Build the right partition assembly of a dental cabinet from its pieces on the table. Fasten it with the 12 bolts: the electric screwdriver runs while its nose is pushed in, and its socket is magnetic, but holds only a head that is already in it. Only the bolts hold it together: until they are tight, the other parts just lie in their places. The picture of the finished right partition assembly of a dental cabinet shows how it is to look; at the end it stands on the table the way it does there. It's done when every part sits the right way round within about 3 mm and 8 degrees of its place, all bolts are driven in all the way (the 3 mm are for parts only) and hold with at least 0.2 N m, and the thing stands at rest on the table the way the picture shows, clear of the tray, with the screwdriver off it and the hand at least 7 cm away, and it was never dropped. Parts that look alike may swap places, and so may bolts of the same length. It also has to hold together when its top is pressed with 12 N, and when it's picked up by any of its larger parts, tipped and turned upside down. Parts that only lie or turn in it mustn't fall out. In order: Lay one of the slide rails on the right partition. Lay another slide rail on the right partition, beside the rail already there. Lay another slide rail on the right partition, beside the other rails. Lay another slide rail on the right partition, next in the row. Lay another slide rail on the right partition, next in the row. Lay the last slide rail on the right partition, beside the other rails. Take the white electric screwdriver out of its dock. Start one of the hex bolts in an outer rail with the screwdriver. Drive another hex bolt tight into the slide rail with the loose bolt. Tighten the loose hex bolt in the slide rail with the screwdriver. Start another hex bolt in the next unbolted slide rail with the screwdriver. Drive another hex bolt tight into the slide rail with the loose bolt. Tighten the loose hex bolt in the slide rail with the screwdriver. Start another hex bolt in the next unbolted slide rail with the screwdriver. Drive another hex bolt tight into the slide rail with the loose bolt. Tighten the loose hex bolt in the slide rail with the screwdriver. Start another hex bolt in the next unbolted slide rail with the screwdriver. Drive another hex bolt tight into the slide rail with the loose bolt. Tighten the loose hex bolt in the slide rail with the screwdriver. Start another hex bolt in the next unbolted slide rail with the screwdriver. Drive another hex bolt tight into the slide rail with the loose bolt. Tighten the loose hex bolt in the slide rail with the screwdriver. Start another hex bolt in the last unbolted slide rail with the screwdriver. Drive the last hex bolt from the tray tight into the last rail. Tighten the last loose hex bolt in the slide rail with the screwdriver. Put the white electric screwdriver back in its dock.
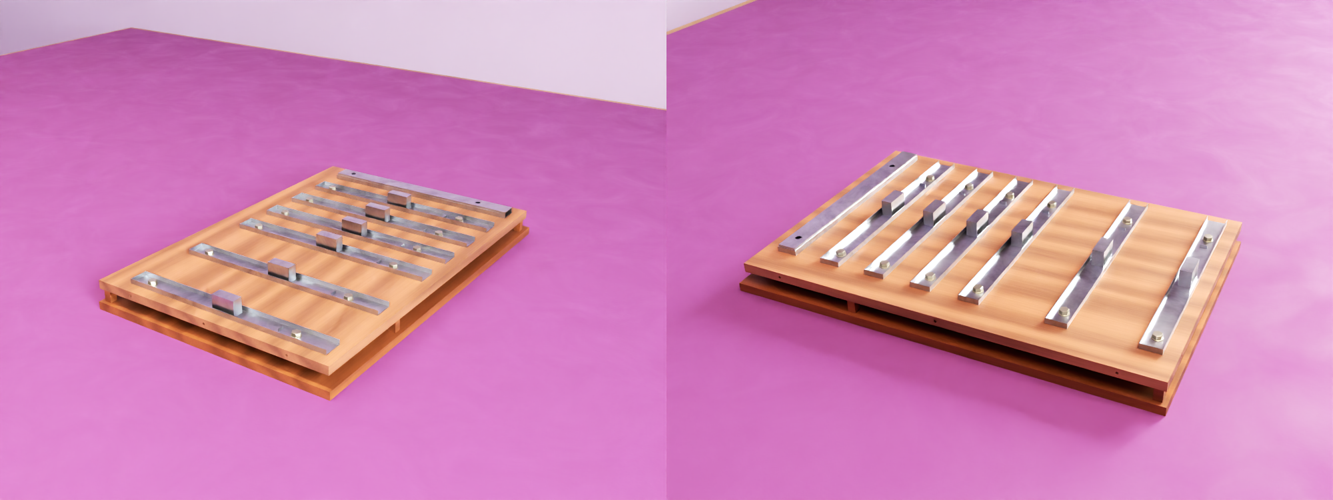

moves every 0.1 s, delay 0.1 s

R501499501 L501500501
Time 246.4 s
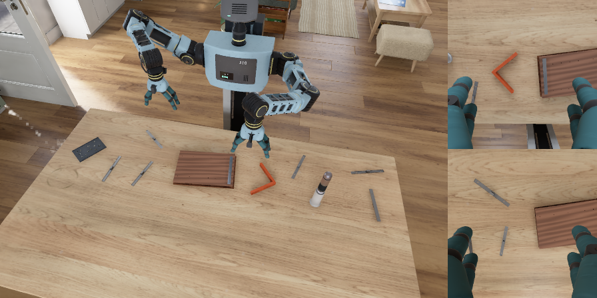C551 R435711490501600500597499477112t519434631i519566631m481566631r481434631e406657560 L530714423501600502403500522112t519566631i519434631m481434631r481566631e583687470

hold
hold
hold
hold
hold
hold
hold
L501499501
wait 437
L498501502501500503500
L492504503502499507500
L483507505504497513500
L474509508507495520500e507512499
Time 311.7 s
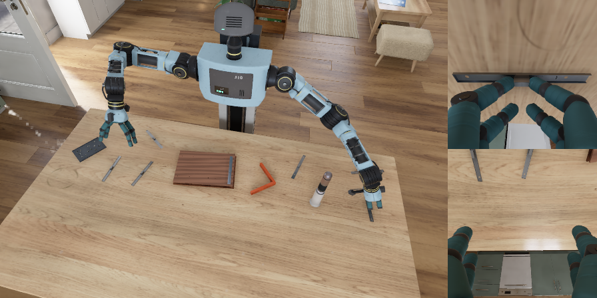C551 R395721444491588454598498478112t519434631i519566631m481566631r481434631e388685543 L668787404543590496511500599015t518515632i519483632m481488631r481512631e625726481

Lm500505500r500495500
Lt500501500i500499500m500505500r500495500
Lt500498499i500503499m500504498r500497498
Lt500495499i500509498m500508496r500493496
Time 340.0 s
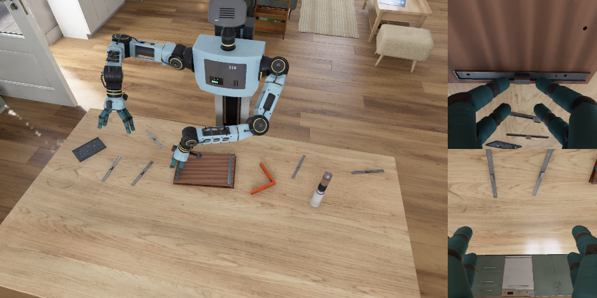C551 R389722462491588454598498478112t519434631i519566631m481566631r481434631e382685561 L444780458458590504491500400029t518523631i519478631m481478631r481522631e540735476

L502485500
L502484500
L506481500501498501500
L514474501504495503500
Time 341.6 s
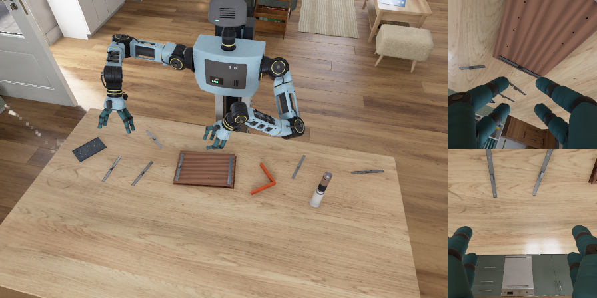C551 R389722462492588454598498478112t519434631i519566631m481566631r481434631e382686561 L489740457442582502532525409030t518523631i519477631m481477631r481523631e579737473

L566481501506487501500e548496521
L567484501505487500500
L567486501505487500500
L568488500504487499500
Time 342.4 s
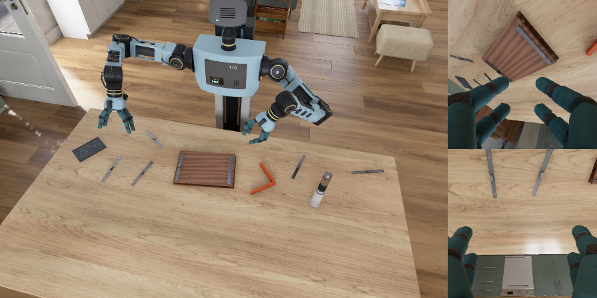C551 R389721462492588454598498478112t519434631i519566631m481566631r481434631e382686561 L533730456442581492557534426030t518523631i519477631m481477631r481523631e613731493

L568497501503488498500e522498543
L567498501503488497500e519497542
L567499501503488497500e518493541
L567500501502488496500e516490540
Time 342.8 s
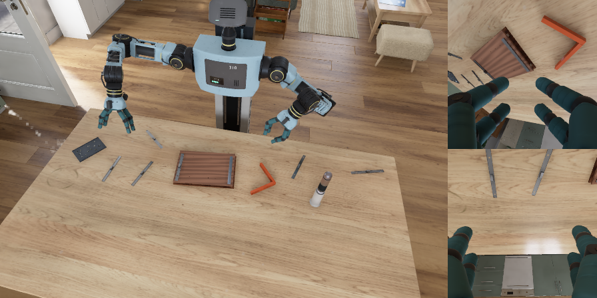C551 R389721462492588454598498478112t519434631i519566631m481566631r481434631e382685561 L555729456444582487567536435030t518523631i519477631m481477631r481523631e620732508

L568502501502488496500e514488539
L568503500502488496500e513486537
L569505500502488496500e512484536
L569507500501488496500e510482534
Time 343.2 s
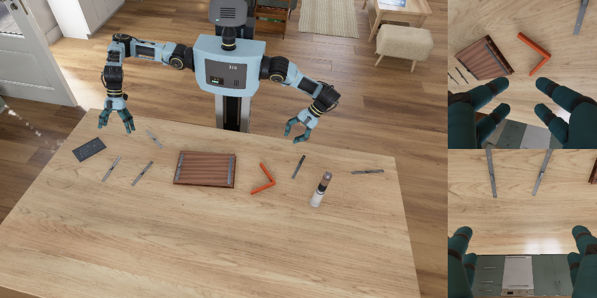C551 R389721462491588454598498478112t519434631i519566631m481566631r481434631e382685561 L577730456448583481576535446030t518523631i519477631m481477631r481523631e625729521

L569509500501488495500e508484530
L568510501501487495500e505485526
L567512501501487494500
L567514501501488494500
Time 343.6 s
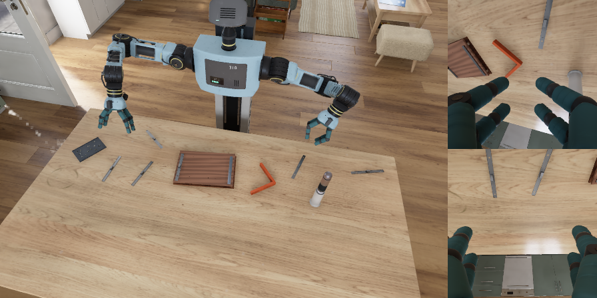C551 R389721462491588454598498478112t519434631i519566631m481566631r481434631e382685561 L599733455454586476584533457030t518523631i519477631m481477631r481523631e628724531

L567517500500488494500e500498511
L567519501500488494500
L566520501500488493500
L565522501500488493500
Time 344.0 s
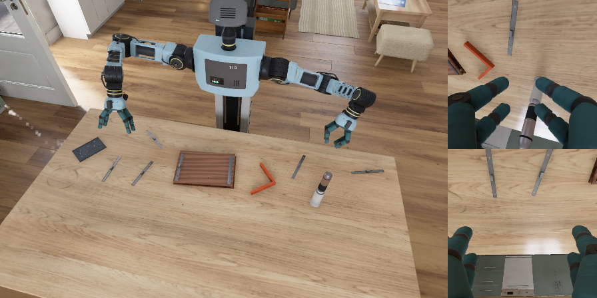C551 R389721462491588454598498478112t519434631i519566631m481566631r481434631e382685561 L621738454462588471591528469030t518523631i519477631m481477631r481523631e628723535

L564525501499487492500
L562528501499487492500
L561530501499488492500
L559534501499488491500
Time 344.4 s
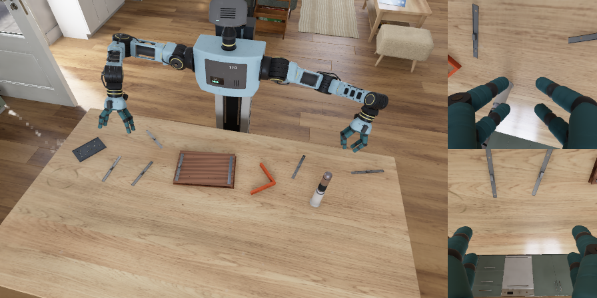C551 R389721462491588454598498478112t519434631i519566631m481566631r481434631e382685561 L642746454473590466596522481030t518523631i519477631m481477631r481523631e628723536

L557537501498488491500
L554541502498488490500
L551544502497488490500
L547548502497489489500
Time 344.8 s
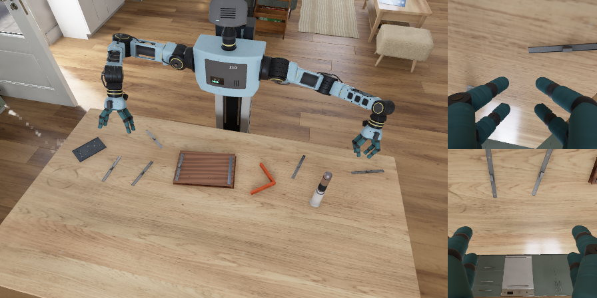C551 R389721462491588454598498478112t519434631i519566631m481566631r481434631e382685561 L661759453485591461599513493030t518523631i519477631m481477631r481523631e628723534

L541547502497490490500
L533542502498491491500
L524532502498493493500
L514520502
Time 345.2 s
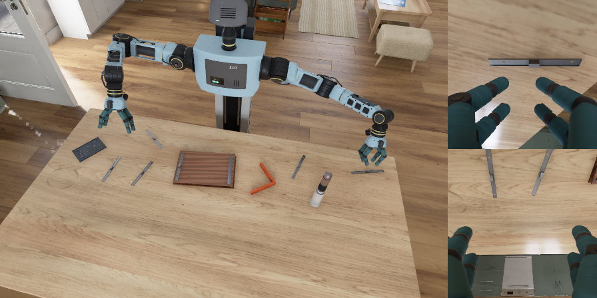C551 R389721462491588454598498478112t519434631i519566631m481566631r481434631e382685561 L674774453498591458600504504030t518523631i519477631m481477631r481523631e627726533

L507509503
L503503503500499498500
hold
L500500501
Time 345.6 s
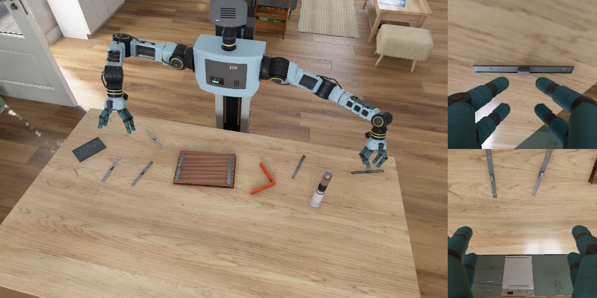C551 R389721462491588454598498478112t519434631i519566631m481566631r481434631e382685561 L677777453502590457600500506030t518523631i519477631m481477631r481523631e626727532

hold
hold
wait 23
L500504496
L501511489
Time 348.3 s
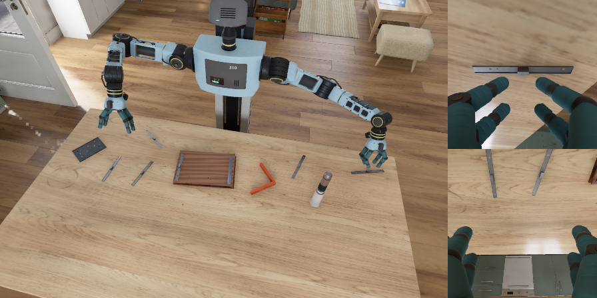C551 R389721462491588454598498478112t519434631i519566631m481566631r481434631e382685561 L677778453503590457600500506030t518523631i519477631m481477631r481523631e626727533

L501517486
L501520486
L501518490
L500515495
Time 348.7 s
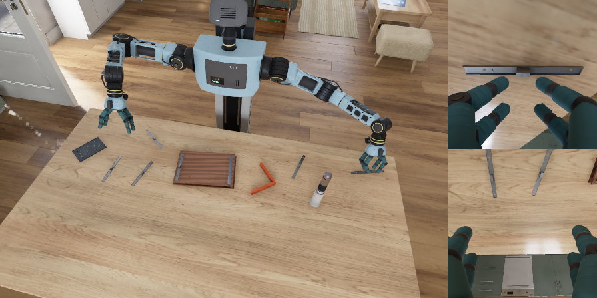C551 R389721462491588454598498478112t519434631i519566631m481566631r481434631e382685561 L677783448503591458600500506030t518523631i519477631m481477631r481523631e626727528

L500510499
L500507501
L500504501
L500502501
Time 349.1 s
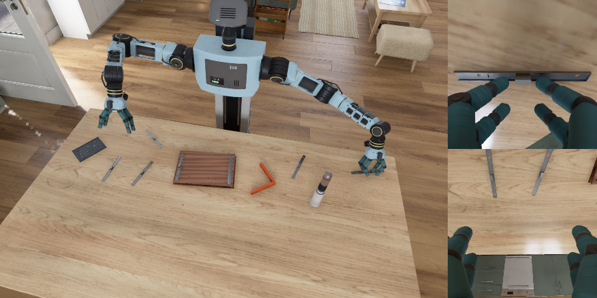C551 R389721462491588454598498478112t519434631i519566631m481566631r481434631e382685561 L677787447503590457600500506030t518523631i519477631m481477631r481523631e626728526

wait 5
Lt500501499
hold
hold
hold
Lt500498501i500504500m500504500r500496500
Lt500496501i500505500m500505500r500495500
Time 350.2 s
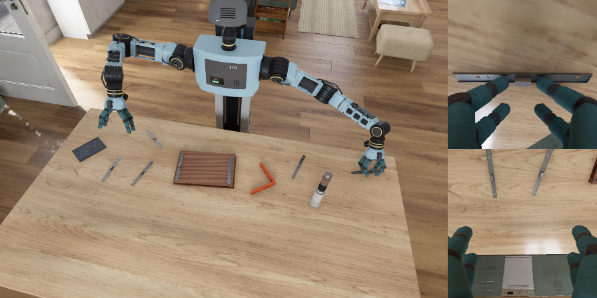C551 R389721462491588454598498478112t519434631i519566631m481566631r481434631e382685561 L677788447503590457600500506031t518524630i519477631m481477631r481523631e626728526

Li500505500m500505500r500495500
Lt500495500i500505500m500505500r500495500
Lt500494500i500505500m500505500r500495500
Lt500494500i500505500m500505500r500495500
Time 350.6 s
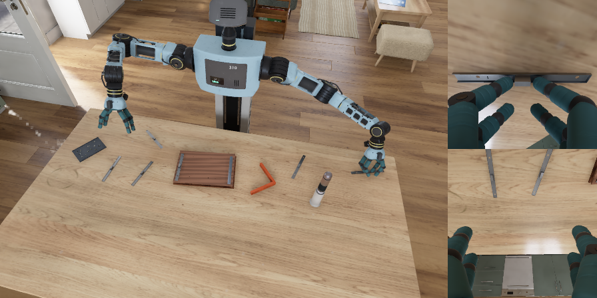C551 R389721462491588454598498478112t519434631i519566631m481566631r481434631e382685561 L677787447503590457600500506020t518519631i519482631m481483631r481518631e626728526

Lt500494500i500505500m500505500r500495500
Lt500499500i500501500m500505500r500495500
Lm500505500r500495500
Li500500499m500505500r500495500
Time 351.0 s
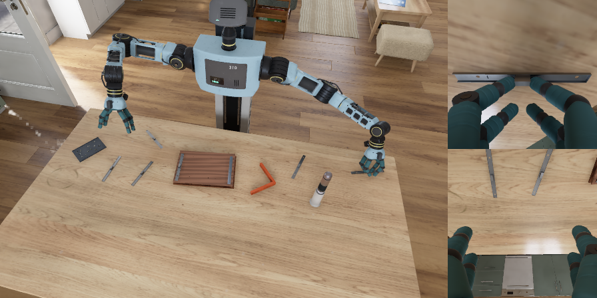C551 R389721462491588454598498478112t519434631i519566631m481566631r481434631e382685561 L677787447503590457600500506015t518516632i519484632m481488631r481512631e626728526

Lm500505500r500495500
Lm500505500r500495500
Lt500496499i500505499m500503499r500497499
Lt500493497i500510497m500507496r500493496
Lt500492497i500511496m500508495r500492495
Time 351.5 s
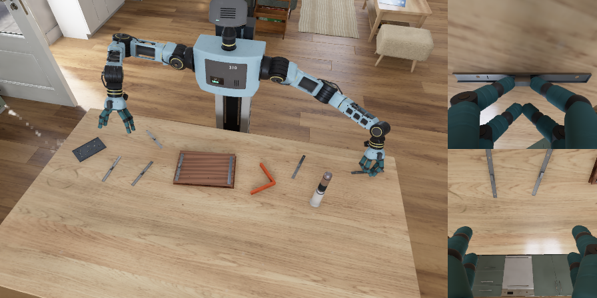C551 R389721462491588454598498478112t519434631i519566631m481566631r481434631e382685561 L677787447503590457600500506015t518516631i519484631m481493631r481507631e626728526

Lt500492497i500511496m500509495r500491495
Lm500508496r500492496
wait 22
Lt500493498
hold
hold
hold
hold
hold
hold
hold
hold
L499497501
L499492501
L499487501
L500484501
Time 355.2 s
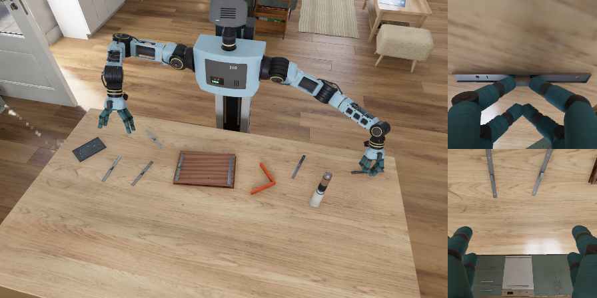C551 R389721462491588454598498478112t519434631i519566631m481566631r481434631e382685561 L677787447503590457600500506013t518515631i519485631m481494630r481506630e626728526

L499483502500499501500
L498483503501498503500
L493485508503494508500
L487487513505489515500
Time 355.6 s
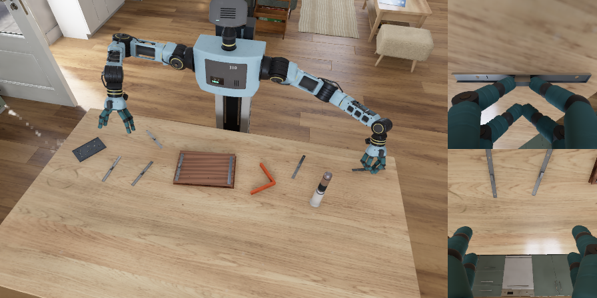C551 R389721462491588454598498478112t519434631i519566631m481566631r481434631e382685561 L677782448502591458600501507013t518515631i519485631m481494630r481506630e627727527

L478489519509484522500
L469489523512480528500e502494502
L458489524516479531500i500511496
L450489524519479531500
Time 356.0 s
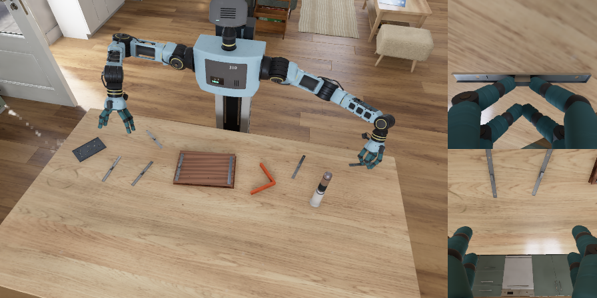C551 R389721462491588454598498478112t519434631i519566631m481566631r481434631e382685561 L670778453489593465595520524013t518515631i519485631m481494630r481506630e627725528

L443489522521482530500
L438490519522484528500
L435490516523487525500e500501507
L433491513523490522500e502495508
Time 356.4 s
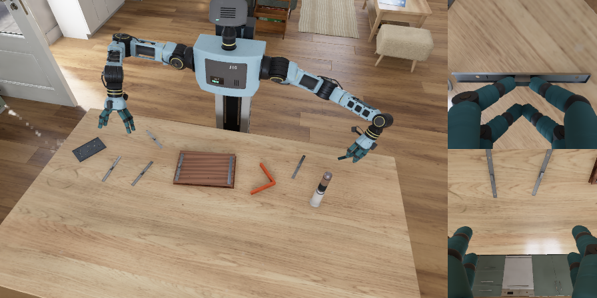C551 R389721462491588454598498478112t519434631i519566631m481566631r481434631e382685561 L652774460464591479576541551013t518515631i519485631m481494630r481506630e626726530

L432491511523492519500e505489508
L431492509522494516500
L430492506522496513500e502494500
L429493503521498510500
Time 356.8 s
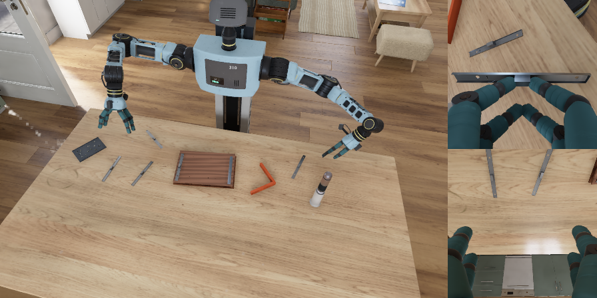C551 R389721462491588454598498478112t519434631i519566631m481566631r481434631e382685561 L630771463447585497561540569013t518515631i519485631m481494630r481506630e627725533

L430493502520499507500
L430493501519500504500
L430493499518501502500e504492481
L430493497517501500500
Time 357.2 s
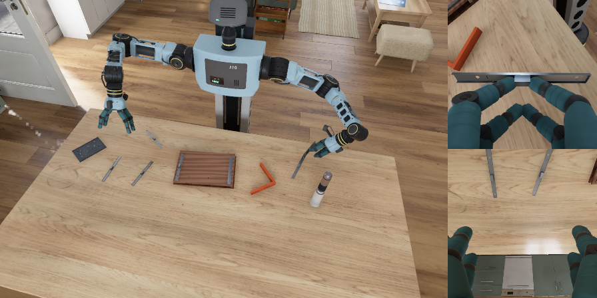C551 R389721462491588454598498478112t519434631i519566631m481566631r481434631e382685561 L606768464441579515556527578013t518515631i519485631m481494630r481506630e628724531

L430494495516502497500
L429494495515502495500
L436495495512502493500
L447496496509501493500e501468458
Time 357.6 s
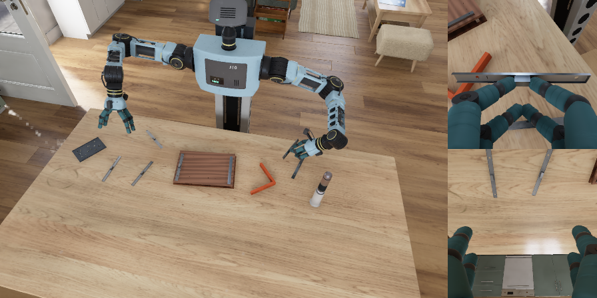C551 R389721462491588454598498478112t519434631i519566631m481566631r481434631e382685561 L583767462444577532559510580013t518514631i519485631m481494630r481506630e630718520

L458496497506500494500
L464497497505500494500
L457496494505500491500
L445496490506501488500
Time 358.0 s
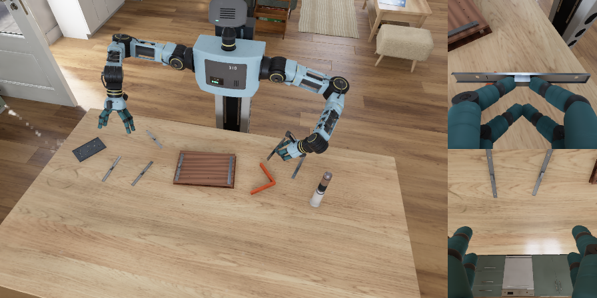C551 R389722462491588454598498478112t519434631i519566631m481566631r481434631e382685561 L567766461451577541561497579013t518514631i519485631m481494630r481506630e629711507

L434495487505501484500
L429494486503501481500e446536444
L428494485500500479500e445515440
L429494485498499478500e443498439
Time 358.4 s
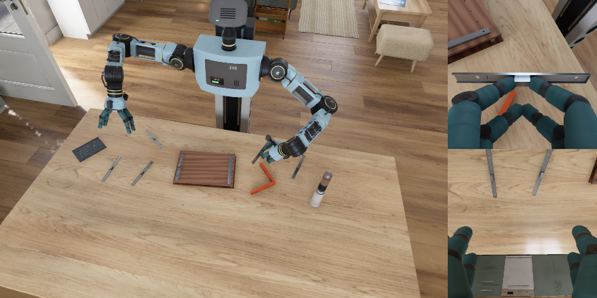C551 R389721462491588454598498478112t519434631i519566631m481566631r481434631e382685561 L548766458465581547560481578013t518514631i519485631m481494630r481506630e615728493

L431494484495497476500e440486441
L432495482492496475500e435476444
L433496480488494473500e429466449
L434497478485492472500e422459456
